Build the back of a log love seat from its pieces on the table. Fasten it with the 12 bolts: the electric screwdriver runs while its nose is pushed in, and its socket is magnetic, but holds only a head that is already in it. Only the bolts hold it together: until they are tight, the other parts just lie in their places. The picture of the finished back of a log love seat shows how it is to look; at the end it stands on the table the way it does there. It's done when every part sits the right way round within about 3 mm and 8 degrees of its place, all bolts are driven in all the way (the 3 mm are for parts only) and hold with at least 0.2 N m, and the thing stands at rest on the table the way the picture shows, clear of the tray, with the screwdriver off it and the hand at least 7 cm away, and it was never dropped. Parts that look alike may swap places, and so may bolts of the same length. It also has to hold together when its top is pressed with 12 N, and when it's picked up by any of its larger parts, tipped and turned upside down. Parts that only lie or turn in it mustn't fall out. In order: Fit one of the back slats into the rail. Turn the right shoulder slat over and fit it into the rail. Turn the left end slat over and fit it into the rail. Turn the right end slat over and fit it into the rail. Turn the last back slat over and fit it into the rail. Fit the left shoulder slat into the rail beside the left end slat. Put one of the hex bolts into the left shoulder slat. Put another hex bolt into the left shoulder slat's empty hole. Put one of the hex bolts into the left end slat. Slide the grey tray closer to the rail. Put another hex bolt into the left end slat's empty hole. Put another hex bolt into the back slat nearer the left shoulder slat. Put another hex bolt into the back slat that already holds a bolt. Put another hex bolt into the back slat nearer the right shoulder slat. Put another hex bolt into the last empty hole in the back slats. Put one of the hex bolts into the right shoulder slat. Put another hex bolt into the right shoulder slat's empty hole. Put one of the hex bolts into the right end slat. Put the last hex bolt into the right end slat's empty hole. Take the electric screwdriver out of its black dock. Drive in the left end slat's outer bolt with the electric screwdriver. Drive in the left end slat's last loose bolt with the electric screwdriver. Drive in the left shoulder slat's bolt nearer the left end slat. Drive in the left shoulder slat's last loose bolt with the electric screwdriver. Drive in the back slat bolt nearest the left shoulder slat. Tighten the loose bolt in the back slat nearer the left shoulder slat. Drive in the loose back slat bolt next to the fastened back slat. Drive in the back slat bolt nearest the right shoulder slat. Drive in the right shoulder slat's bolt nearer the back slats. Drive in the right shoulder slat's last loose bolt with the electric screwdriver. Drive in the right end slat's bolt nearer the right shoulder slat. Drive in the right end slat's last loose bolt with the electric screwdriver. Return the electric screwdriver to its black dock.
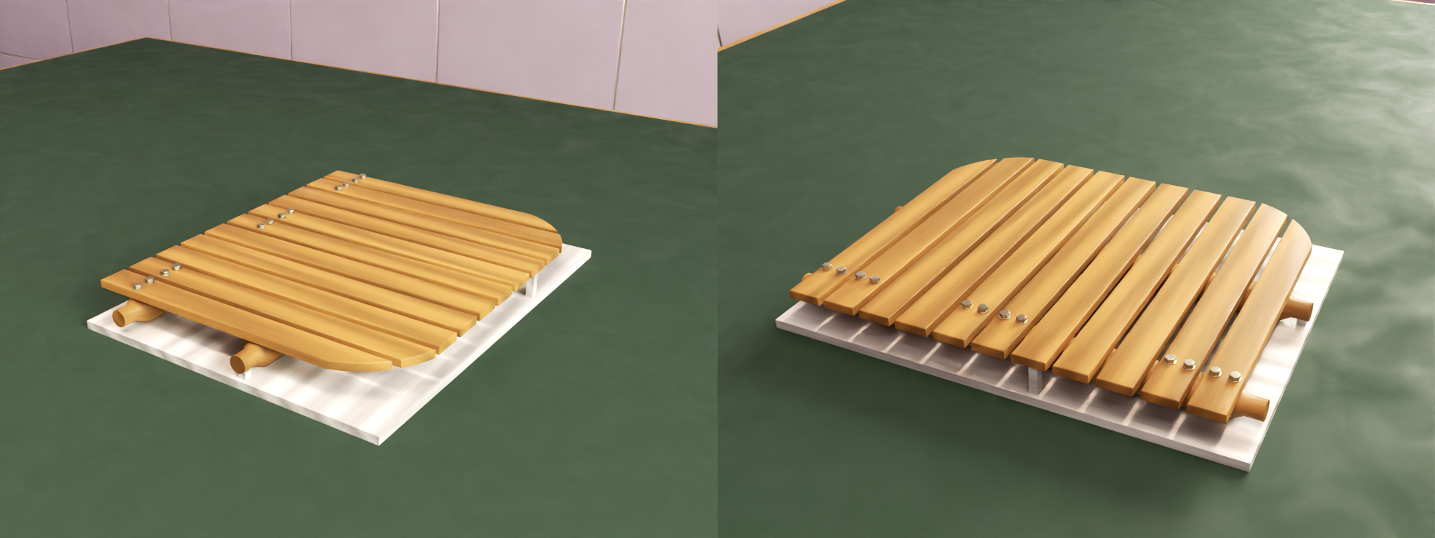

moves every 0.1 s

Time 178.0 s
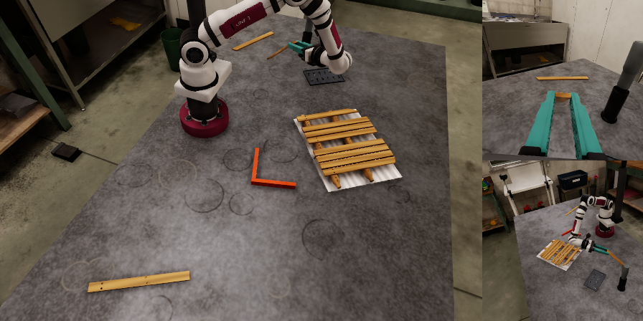C551 R548646505455531584588500547022

R510528478472500485500
R510529480472500485500
R510530482471500485500
R508531484471500485500
R507531487471500484500
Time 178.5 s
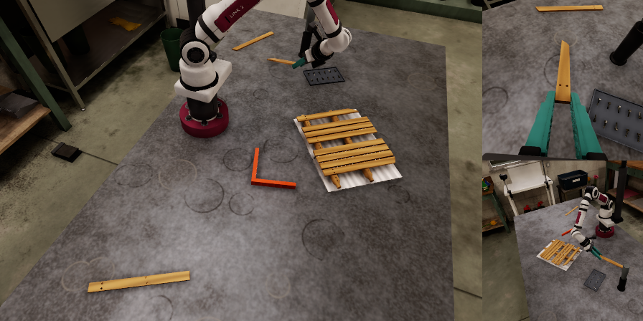C551 R553662494471578555589501546022

R506531489471499484500
R505530490472499485500
R503527493475500486500
R502524496478500488500
R501519498483499491500
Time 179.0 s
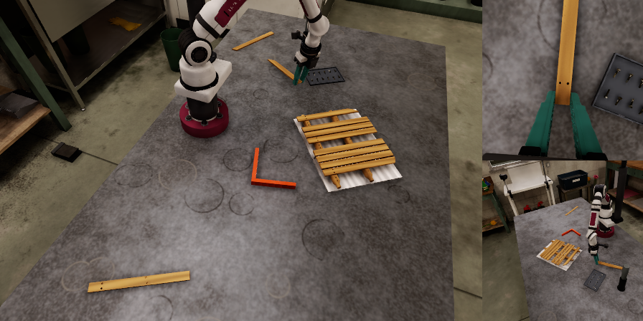C551 R556677490494599512589500546022

R500513500489499494500
R500508500494500496500
R500505499
R499502499499500500500
hold
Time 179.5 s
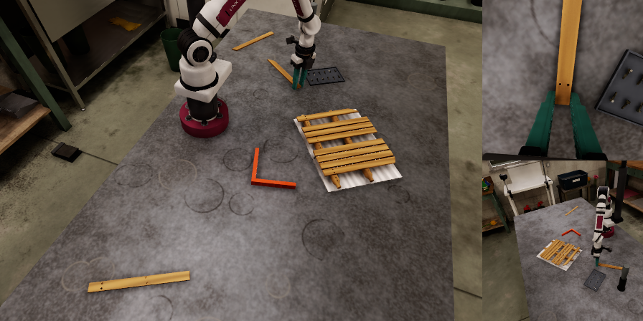C551 R556681490500600501589500546021

hold
hold
hold
R500500500500500500513
hold
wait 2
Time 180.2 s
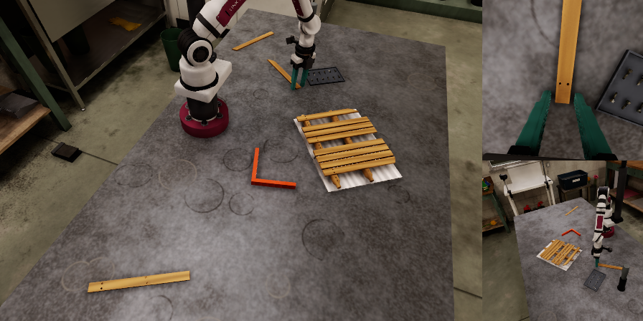C551 R556681490500600501589500546034

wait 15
R499500501
R499500502
R498500503
R498500504
R498500505
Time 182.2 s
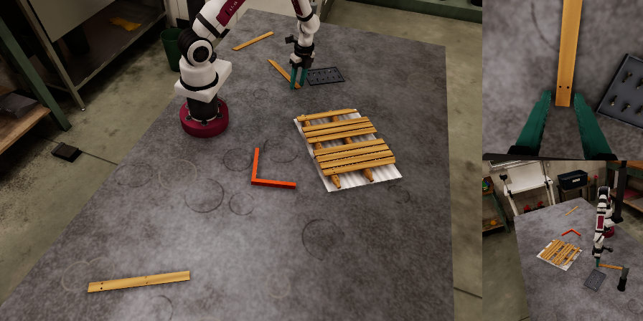C551 R555681491500600501589500546034

R498500504
R499500502
hold
R500500501500500500497
hold
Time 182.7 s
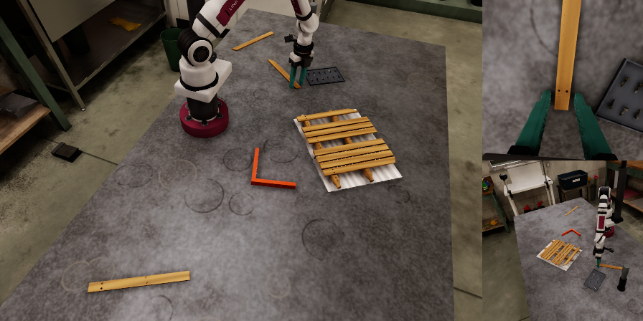C551 R555681492500600501589500546031

hold
R500500499500500500497
hold
R500500500500500500497
hold
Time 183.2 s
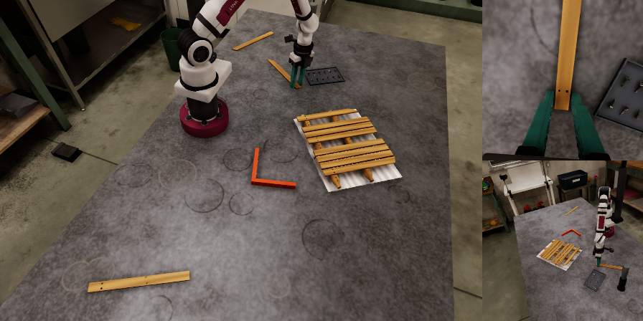C551 R555682492500600501589500546025

R500500500500500500497
hold
R500499500500500500497
hold
R500500500500500500497
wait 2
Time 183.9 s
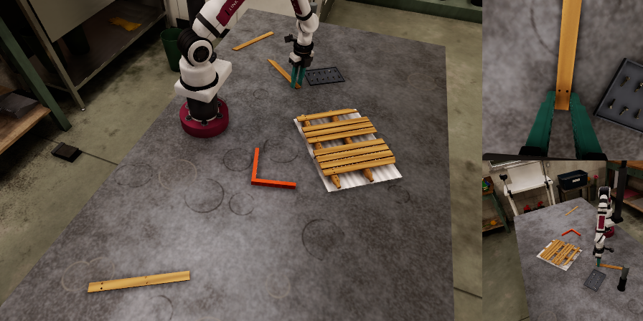C551 R555681492500600501589500546021

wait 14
R500498500
R500495500
R501491499500501500500
R503487497500502500500
R508483491500505500500
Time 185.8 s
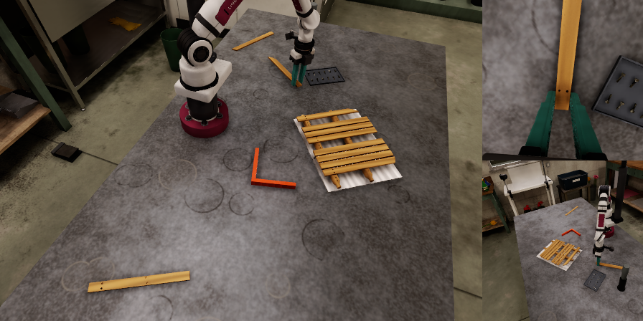C551 R555678491500600501589500545021

R513481484500508500500
R518482476499513501500
R522485469499517501500
R524488463499520500500
R526491459498521500500
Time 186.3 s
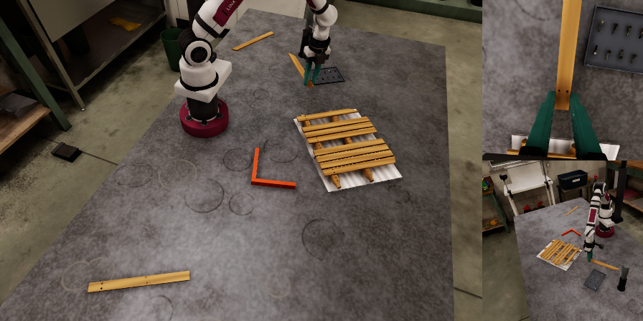C551 R565669477499600501598501520021

R524492456498522500500
R521492454499523500500
R518492453498522500500
R517492452498522500500
R514493451498522500500
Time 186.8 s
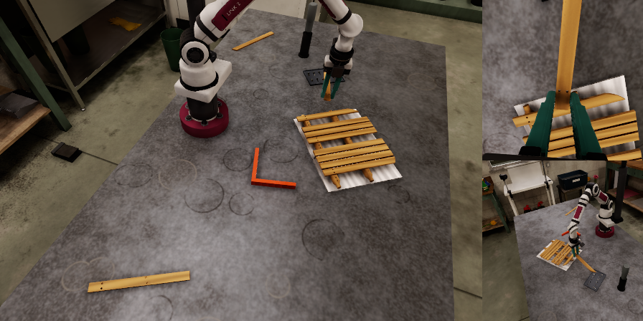C551 R577664452498600500598502479021

R511495450498522500500
R508495449498522500500
R505495449498522500500
R502495449498521500500
R500494448498521500500
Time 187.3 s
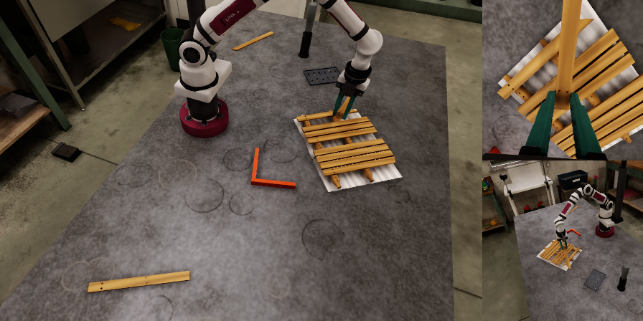C551 R580661425497600499581502442021

R497494448498521500500
R495496448498521500500
R492497448498521500500
R489498448498521500500
R486499450498521501500
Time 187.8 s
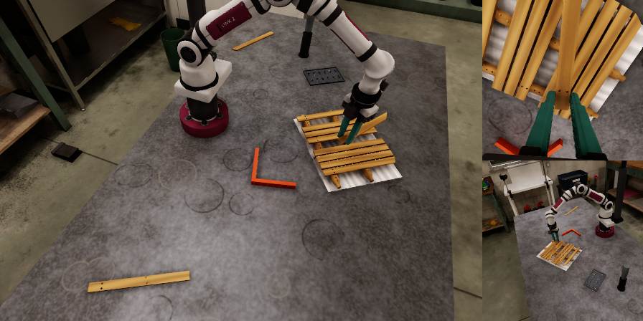C551 R577659399496600499555501417021

R485500452498520501500
R486503458498517500500
R488508466498514500500
R492512476499510500500
R495516485499506500500
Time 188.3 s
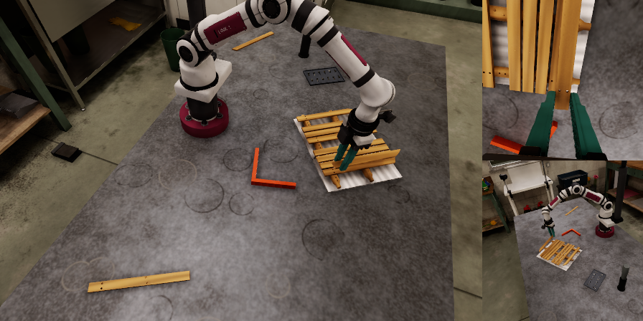C551 R569661376495600500525501403021

R498517492499503500500
R499516497
R500512500
R500509501
R500505500
